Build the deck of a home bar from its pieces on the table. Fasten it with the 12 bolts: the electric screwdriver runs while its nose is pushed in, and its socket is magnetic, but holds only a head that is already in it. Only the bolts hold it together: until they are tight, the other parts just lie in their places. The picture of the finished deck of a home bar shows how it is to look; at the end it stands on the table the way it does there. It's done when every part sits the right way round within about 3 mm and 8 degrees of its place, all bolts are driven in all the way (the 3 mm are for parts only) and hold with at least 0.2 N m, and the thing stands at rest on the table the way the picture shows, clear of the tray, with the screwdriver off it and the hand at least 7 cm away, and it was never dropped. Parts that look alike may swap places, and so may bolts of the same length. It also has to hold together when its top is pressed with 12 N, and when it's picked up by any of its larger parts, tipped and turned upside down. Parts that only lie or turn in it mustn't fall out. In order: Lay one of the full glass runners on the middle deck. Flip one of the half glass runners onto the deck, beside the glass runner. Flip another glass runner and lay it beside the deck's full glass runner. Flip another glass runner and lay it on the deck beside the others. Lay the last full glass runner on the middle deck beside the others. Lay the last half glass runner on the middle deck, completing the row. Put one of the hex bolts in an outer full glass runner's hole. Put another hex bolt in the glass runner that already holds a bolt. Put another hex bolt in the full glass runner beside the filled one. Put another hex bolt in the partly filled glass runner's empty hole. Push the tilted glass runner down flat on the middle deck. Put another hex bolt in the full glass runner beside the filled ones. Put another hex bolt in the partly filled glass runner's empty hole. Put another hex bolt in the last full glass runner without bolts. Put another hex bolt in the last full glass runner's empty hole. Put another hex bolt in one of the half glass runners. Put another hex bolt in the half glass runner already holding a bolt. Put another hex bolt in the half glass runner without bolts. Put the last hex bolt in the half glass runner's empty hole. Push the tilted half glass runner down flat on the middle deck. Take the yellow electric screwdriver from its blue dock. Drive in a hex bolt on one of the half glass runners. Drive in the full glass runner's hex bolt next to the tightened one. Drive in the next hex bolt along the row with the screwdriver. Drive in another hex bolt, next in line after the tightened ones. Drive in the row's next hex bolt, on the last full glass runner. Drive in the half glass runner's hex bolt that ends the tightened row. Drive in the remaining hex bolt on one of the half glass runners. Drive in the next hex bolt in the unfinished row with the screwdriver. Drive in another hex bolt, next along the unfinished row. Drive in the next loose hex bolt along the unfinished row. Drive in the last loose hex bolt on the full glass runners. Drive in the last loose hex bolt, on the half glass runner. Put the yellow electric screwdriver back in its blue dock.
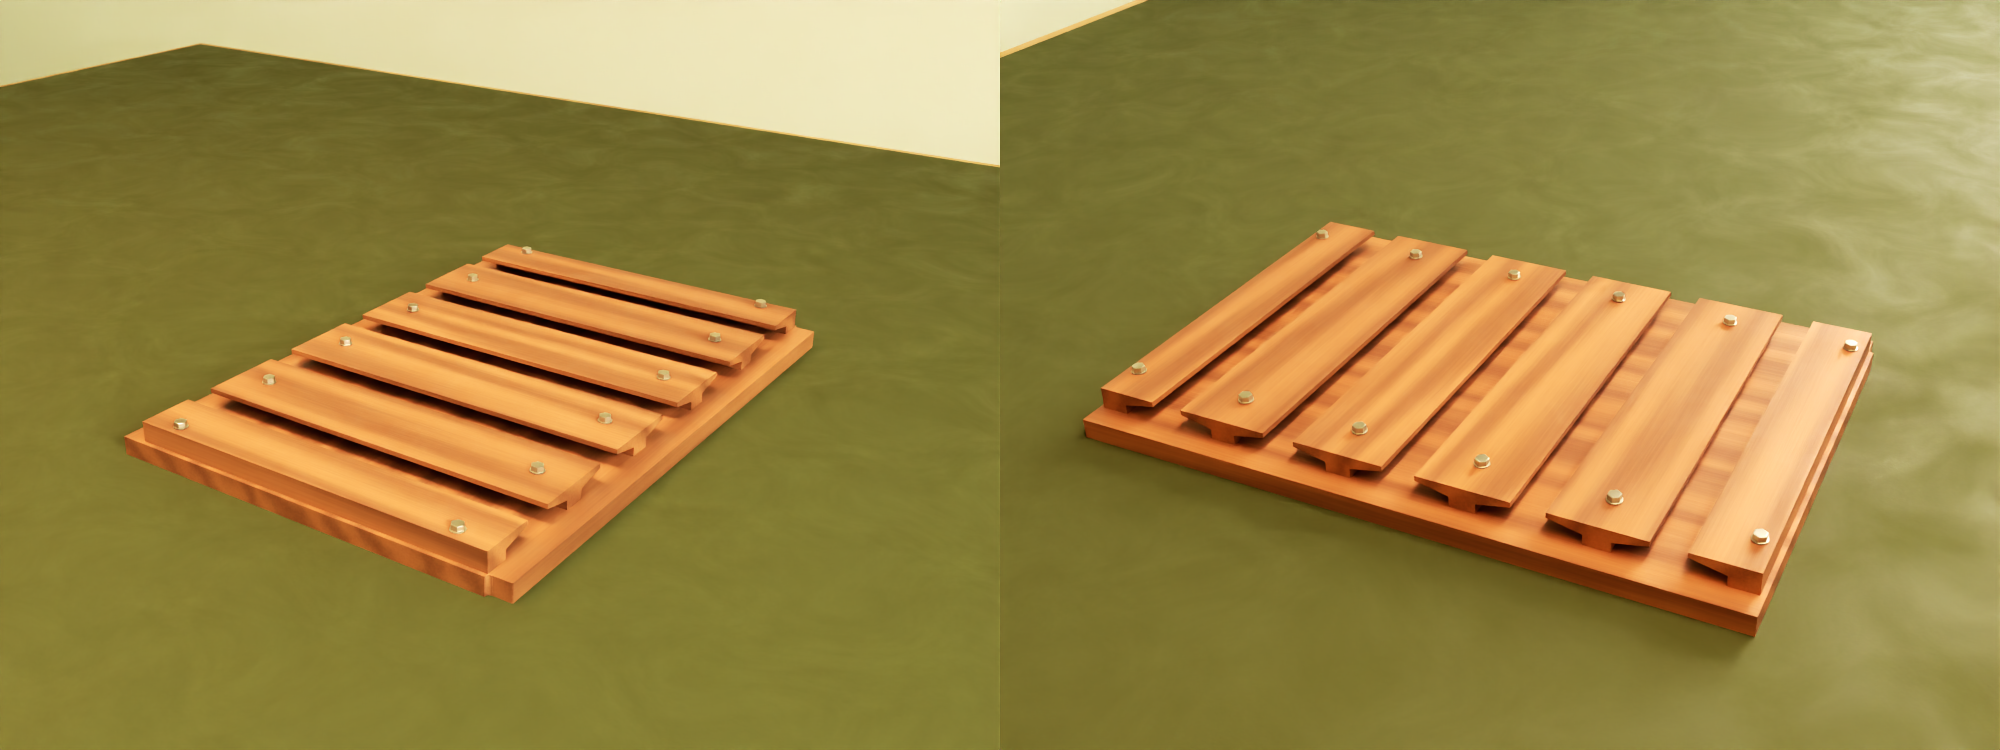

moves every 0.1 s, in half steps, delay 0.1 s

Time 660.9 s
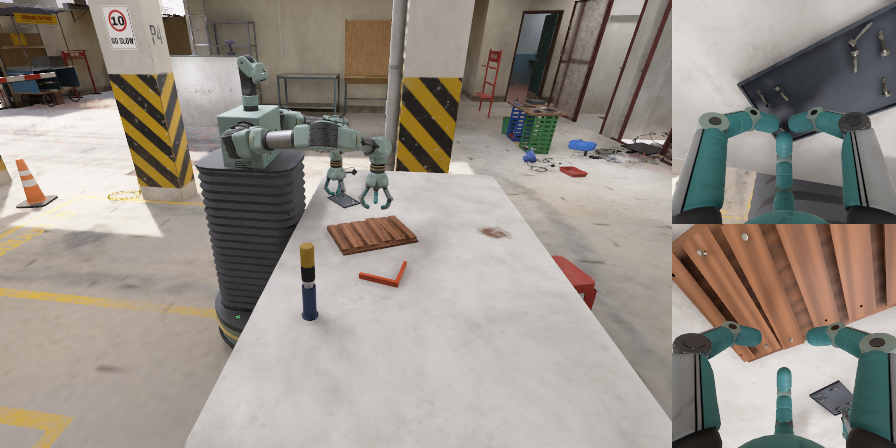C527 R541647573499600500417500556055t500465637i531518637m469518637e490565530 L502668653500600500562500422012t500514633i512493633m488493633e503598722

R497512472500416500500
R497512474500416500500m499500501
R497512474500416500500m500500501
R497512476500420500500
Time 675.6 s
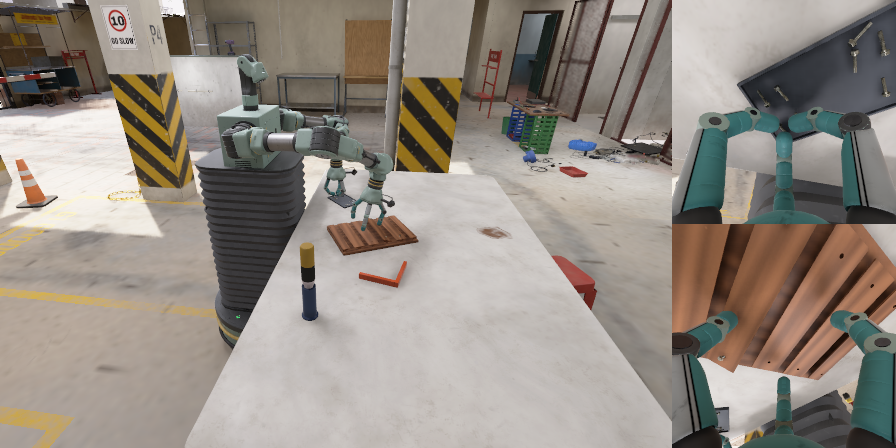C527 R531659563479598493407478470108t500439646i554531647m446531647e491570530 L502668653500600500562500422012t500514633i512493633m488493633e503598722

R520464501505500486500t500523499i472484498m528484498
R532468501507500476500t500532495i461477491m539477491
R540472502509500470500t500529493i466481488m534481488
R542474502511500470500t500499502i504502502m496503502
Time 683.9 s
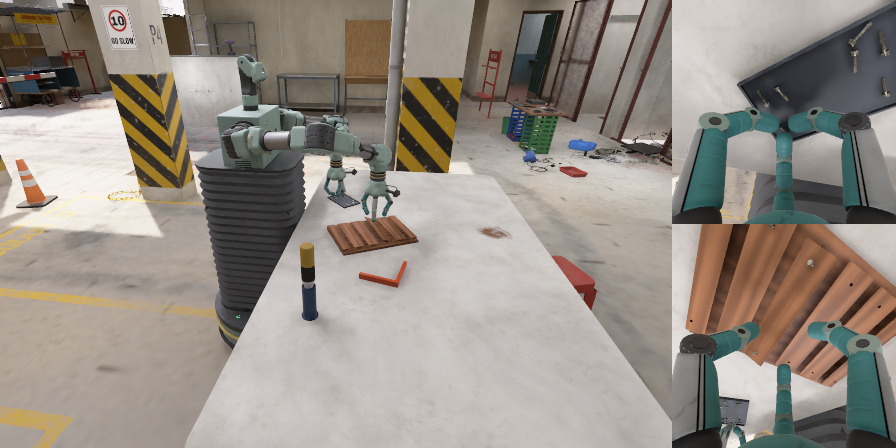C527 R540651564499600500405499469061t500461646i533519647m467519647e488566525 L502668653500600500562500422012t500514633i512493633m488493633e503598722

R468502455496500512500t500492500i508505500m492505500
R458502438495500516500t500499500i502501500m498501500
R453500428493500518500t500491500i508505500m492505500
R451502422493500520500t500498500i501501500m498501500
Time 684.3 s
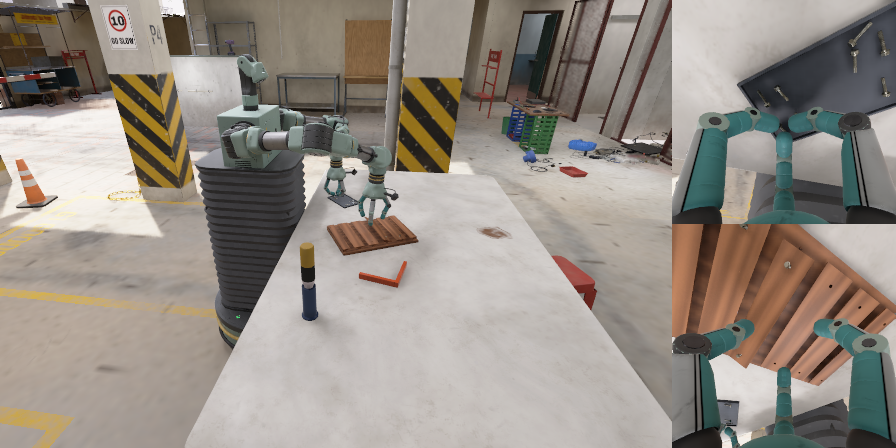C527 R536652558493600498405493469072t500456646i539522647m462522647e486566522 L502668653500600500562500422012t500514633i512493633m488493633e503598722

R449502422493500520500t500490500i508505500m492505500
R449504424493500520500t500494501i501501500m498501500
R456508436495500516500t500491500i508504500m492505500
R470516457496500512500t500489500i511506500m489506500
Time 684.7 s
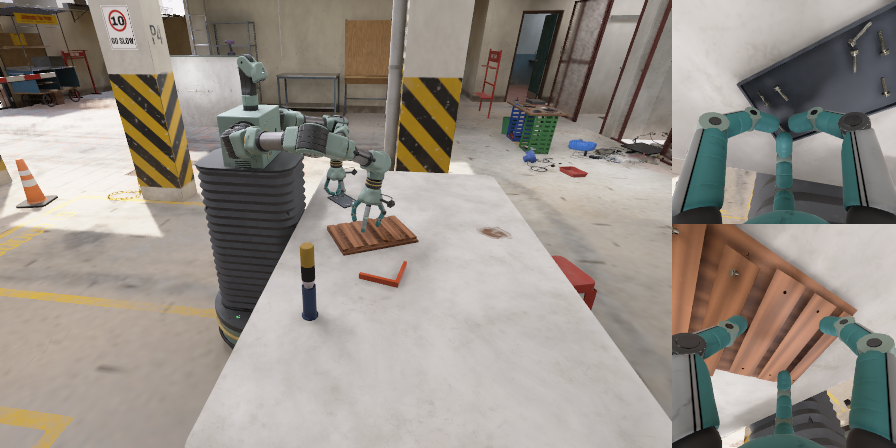C527 R529653546483598495406483470087t500447647i544526647m456525647e483565517 L502668653500600500562500422012t500514633i512493633m488493633e503598722

R483524475
R492528490
R496528496
R498522500
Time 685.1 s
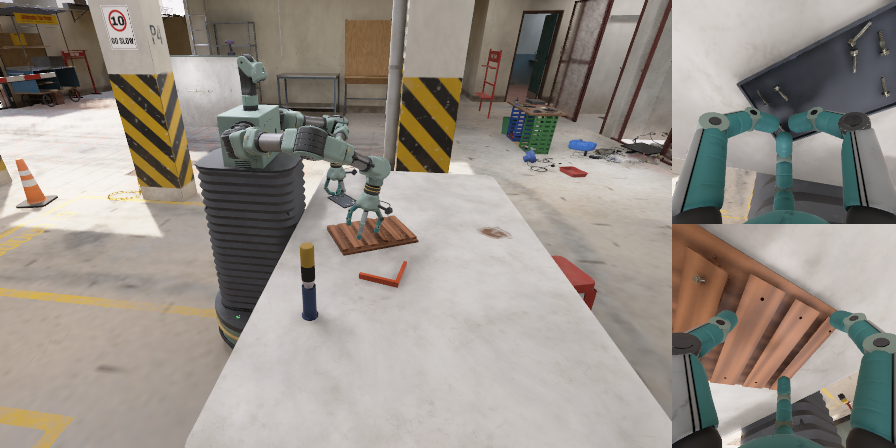C527 R526657541479598494407478470109t500437647i554531647m446531647e481567515 L502668653500600500562500422012t500514633i512493633m488493633e503598722

R498518502
R500514502
R500510504
R502504504
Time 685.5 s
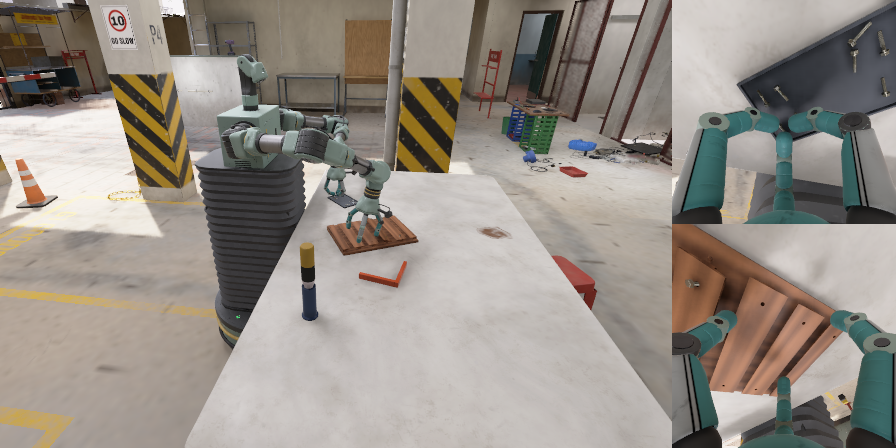C527 R526660541479598494407478470110t500437647i554531647m446531647e482569516 L502668653500600500562500422012t500514633i512493633m488493633e503598722

R502502504
R504500502
R504498502
R506498502
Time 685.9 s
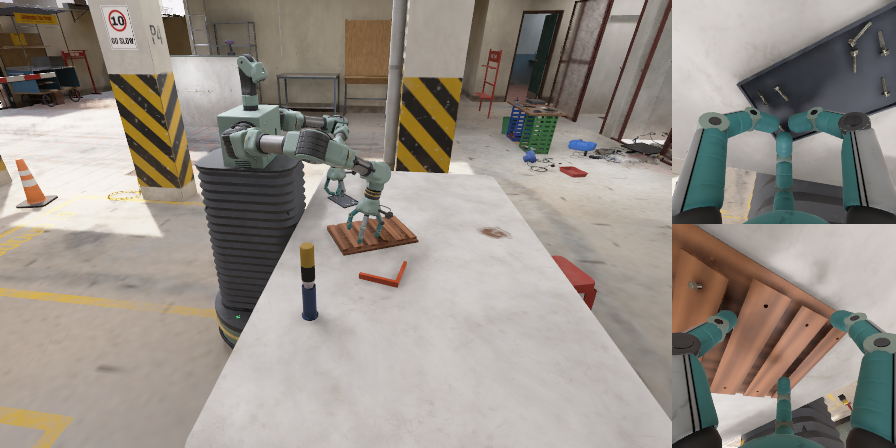C527 R526661542479598494407478470110t500437647i554531647m446531647e483570516 L502668653500600500562500422012t500514633i512493633m488493633e503598722

hold
R504498502
R504498502
hold
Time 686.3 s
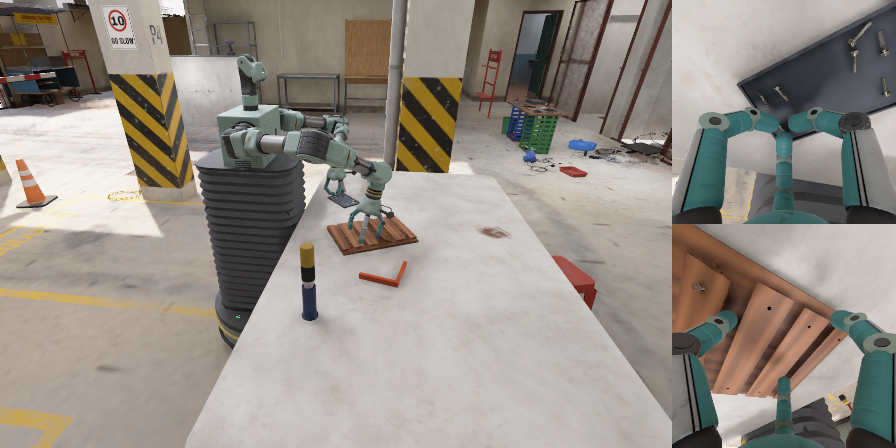C527 R528661542479598494407478470110t500437647i554531647m446531647e483570517 L502668653500600500562500422012t500514633i512493633m488493633e503598722

R502498502
hold
hold
hold
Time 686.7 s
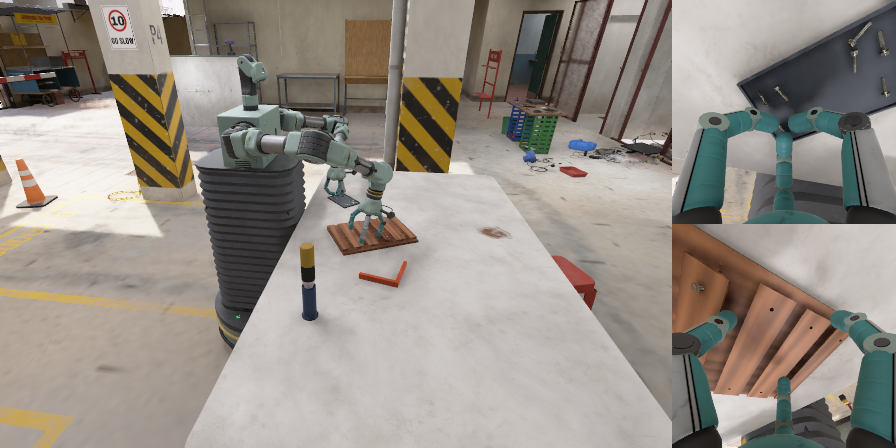C527 R528661542479598494407478470110t500437647i554531647m446531647e484570518 L502668653500600500562500422012t500514633i512493633m488493633e503598722

hold
hold
hold
hold
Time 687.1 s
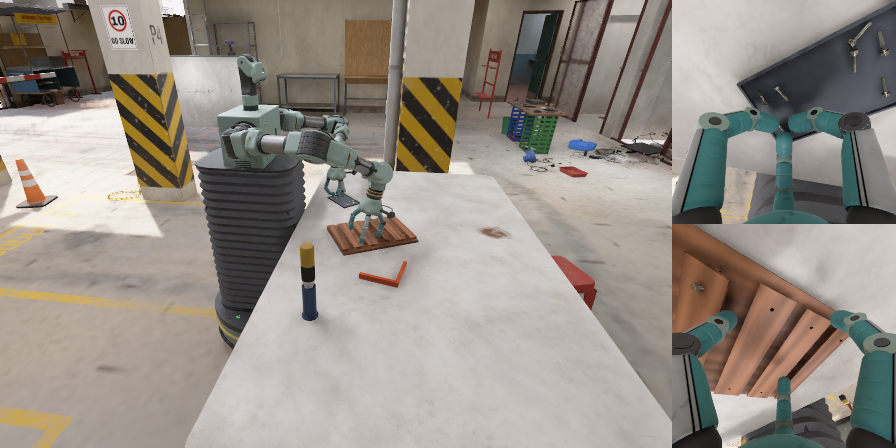C527 R528661542479598494407478470110t500437647i554531647m446531647e484570518 L502668653500600500562500422012t500514633i512493633m488493633e503598722

hold
hold
R496496500
R494496500
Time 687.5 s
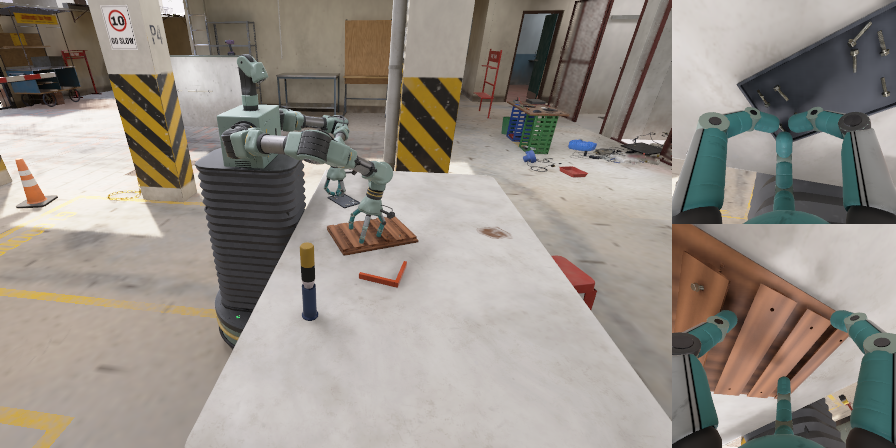C527 R528661542479598494407478470110t500437647i554531647m446531647e484570518 L502668653500600500562500422012t500514633i512493633m488493633e503598722

R492494500
R492494498
R492494498
R492494498
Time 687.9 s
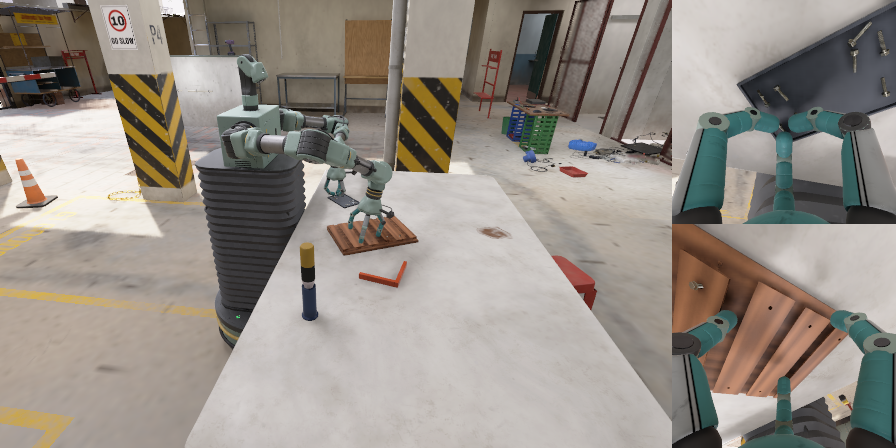C527 R528660542479598494407478470110t500437647i554531647m446531647e483570517 L502668653500600500562500422012t500514633i512493633m488493633e503598722

R492488498
R492482498
R492476500
R492472508
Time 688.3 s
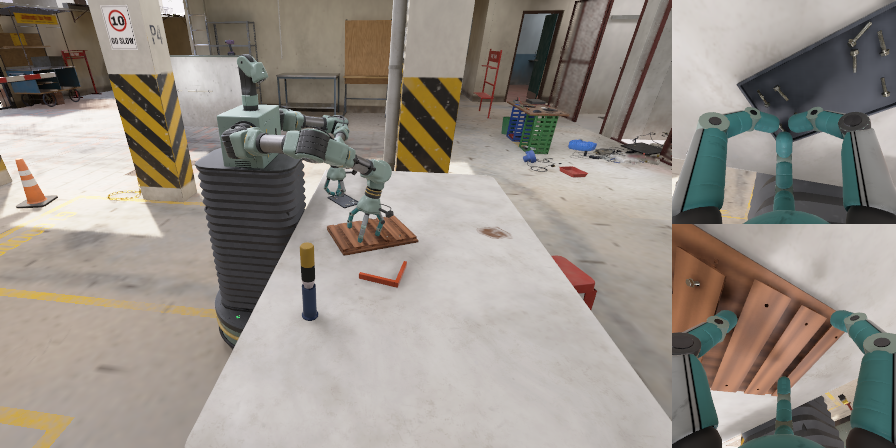C527 R527659542479598494407478470110t500437647i554531647m446531647e483569516 L502668653500600500562500422012t500514633i512493633m488493633e503598722

R491468524
R488464542
R484460555
R484458561
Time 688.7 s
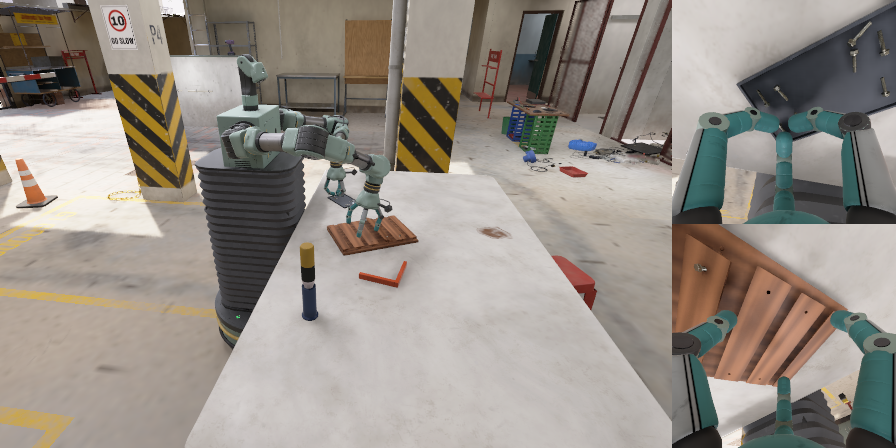C527 R526655545479598494407479470110t500437647i554531647m446531647e482566517 L502668653500600500562500422012t500514633i512493633m488493633e503598722

R484460557
R486466550
R491476532
R493486518
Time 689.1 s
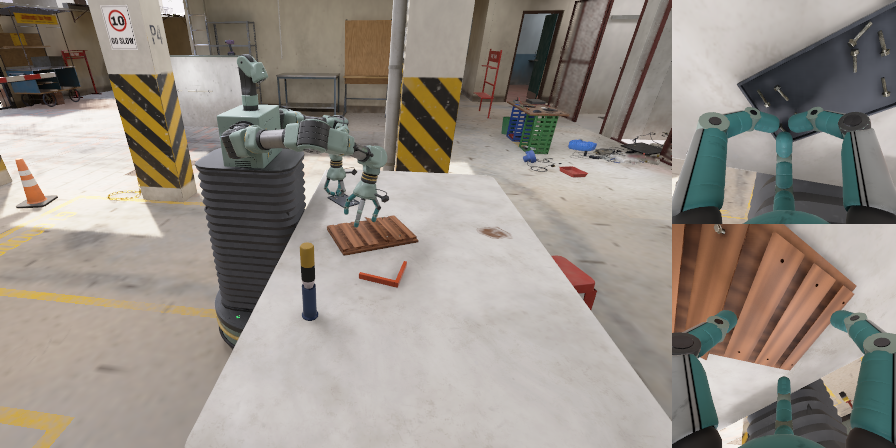C527 R524649554480598493407479470110t500437647i554531647m446531647e483562519 L502668653500600500562500422012t500514633i512493633m488493633e503598722

hold
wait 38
R498498504
R495500518
R493502538
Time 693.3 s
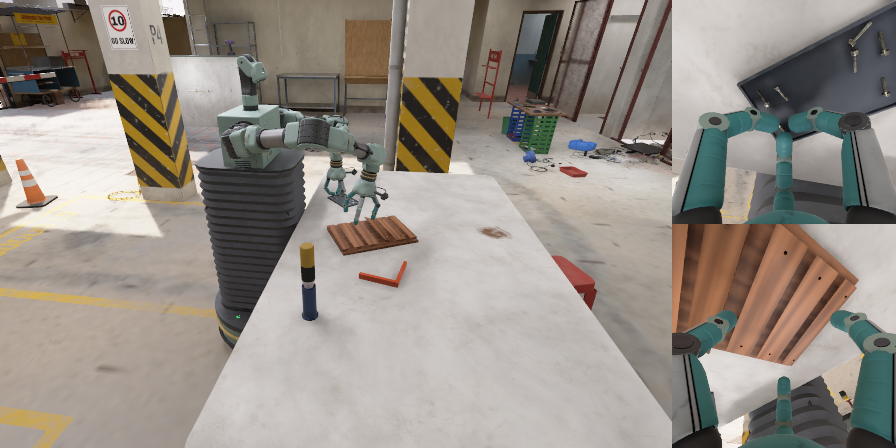C527 R523648555479598494407478470110t500437647i554531647m446531647e484561520 L502668653500600500562500422012t500514633i512493633m488493633e503598722

R490506564
R489510586
R488514600e538510563
R488514606
